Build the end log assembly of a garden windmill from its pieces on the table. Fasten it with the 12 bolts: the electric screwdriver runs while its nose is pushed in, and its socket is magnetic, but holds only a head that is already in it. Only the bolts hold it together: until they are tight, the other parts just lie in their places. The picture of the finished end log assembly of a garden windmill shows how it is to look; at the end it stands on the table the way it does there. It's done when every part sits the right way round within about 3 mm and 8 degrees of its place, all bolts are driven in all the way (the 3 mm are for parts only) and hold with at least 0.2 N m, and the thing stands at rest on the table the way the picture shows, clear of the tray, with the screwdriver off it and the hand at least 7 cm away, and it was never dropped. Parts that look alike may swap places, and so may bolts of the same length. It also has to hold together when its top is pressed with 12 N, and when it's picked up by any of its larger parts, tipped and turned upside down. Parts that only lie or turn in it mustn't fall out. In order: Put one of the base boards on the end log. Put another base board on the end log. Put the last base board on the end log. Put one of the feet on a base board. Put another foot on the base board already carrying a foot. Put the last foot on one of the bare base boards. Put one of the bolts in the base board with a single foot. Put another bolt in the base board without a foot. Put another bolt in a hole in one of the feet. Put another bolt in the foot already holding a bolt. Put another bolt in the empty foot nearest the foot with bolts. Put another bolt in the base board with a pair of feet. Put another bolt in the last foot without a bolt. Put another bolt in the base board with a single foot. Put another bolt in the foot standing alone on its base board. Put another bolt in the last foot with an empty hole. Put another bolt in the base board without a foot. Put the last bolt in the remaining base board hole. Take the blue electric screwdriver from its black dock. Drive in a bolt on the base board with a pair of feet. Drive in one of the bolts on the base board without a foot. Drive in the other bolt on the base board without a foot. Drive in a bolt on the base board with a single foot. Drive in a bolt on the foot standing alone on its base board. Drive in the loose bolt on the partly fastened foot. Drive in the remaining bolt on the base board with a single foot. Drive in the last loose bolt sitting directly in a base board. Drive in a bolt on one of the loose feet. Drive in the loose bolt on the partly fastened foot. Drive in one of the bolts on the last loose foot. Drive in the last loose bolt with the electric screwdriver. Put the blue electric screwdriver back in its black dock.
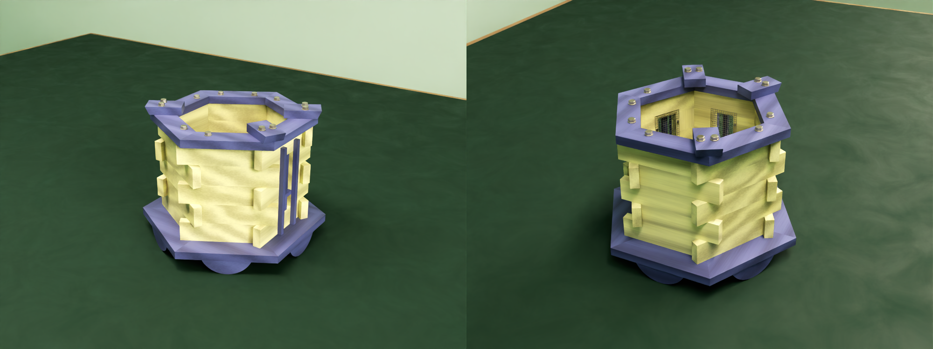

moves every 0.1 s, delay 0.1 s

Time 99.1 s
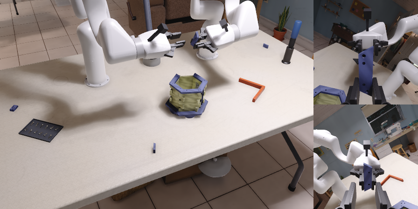C538 R521623502591500542537550421031e416564550 L536632514409503459463451579019e575564621

hold
hold
L500500500
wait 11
R501500500
R509500505
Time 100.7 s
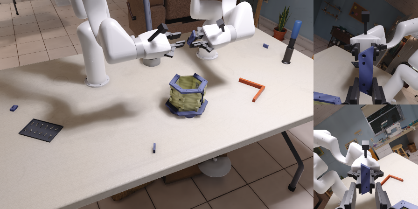C538 R521623502591500542537550421031e416564550 L534631514409500459464450579019e575564621

R518501510500500499500
R522500513
R519500509
R514499507
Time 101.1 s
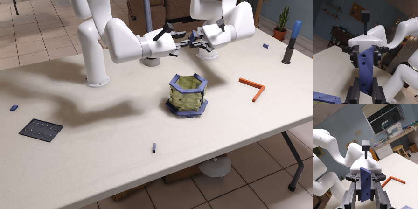C538 R526624505591499542537550422031e418564550 L534631514409500459464450579019e575564621

R510501505
R507500503
R505500502
R502500501
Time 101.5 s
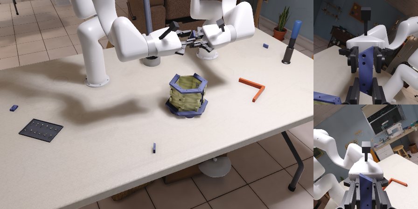C538 R531624508591499542537550421031e419564550 L534631514409500459464450579019e575564621

hold
R500500501500500500481
hold
hold
hold
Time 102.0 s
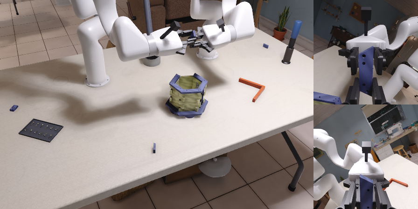C538 R532624508591499542537549421029e419564550 L534631514409500459464450579019e575564621

hold
R500499500
hold
hold
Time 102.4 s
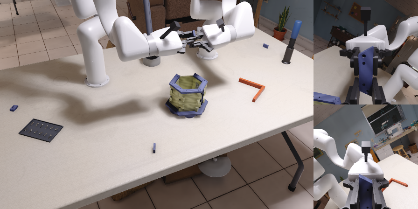C538 R532624508591499542537550421020e419564550 L534631514409500459464450579019e575564621

R500500500500500500490
hold
hold
hold
hold
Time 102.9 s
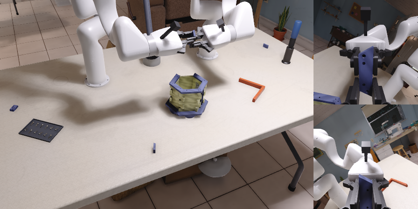C538 R532624508591499542537549421020e419564550 L534631514409500459464451579019e575564621

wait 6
L500500500500500501515
L500500500500500501512
L501500500500500500500
L500500500
hold
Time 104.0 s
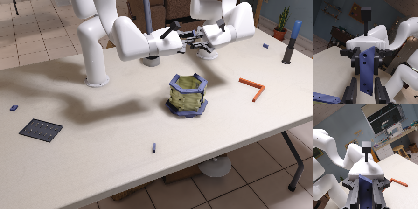C538 R532623508591499542537549421020e419564550 L534631514409500459464450579032e575564621

L505500503e505500503
L512499507
L520499509
L522500510
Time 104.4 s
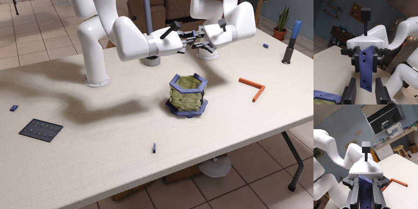C538 R532624508591499542537550421020e419564550 L537631515409500458464450579032e576564622

L521501508
L516500507
L509499504
L504500501
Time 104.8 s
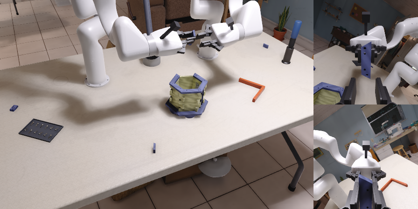C538 R532624508591499542537550421020e419564550 L544631519409500458464450579032e577564624

hold
hold
hold
hold
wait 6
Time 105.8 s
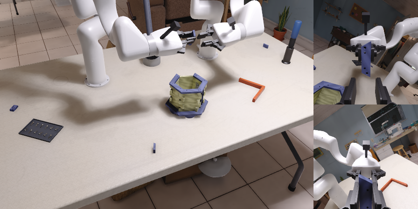C538 R532624508591499542537550421020e419564550 L546631519409500459464450579032e577564624

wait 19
R500501501499500501500 L502501503501500500500
R501506502496500506500 L509504510502500498500
R502511504493499512500 L518508519504499495500
R502516505490499517500 L526511527507498492500
R502520506487499521500 L531515534509498491500
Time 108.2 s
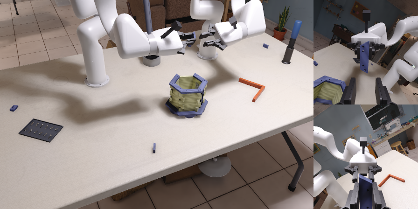C538 R532626509590508542534549419020e418564551 L549633523409504458462449577032e577564628

R502522507486499524500 L534516537509499490500
R503522507486499525500 L534517538509499489500
R503522506485499525500 L536516538509499489500
R502521506485499524500 L535517537510499490500
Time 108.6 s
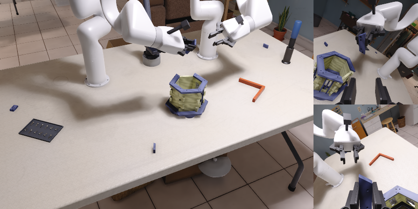C538 R533635511581543539521542412020e415564555 L562639538412521457453446570032e575566643

R502521507486499524500 L535517537510499490500
R502521507487498524500 L534517537510500489500
R502522507487497525500 L535517538510499489500
R501521505487498524500 L534516537510499489504
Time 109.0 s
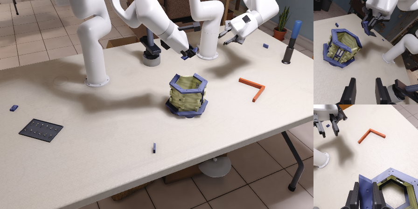C538 R534644514560574530511529405020e417564556 L576646553418539459443444561032e569569651

R501522507487497525500 L535516537510499489500
R500522508487497525500 L535517536510500490500
R501521507487497525500 L535517537509500490497
R501520506488497523500 L536517538509499489500
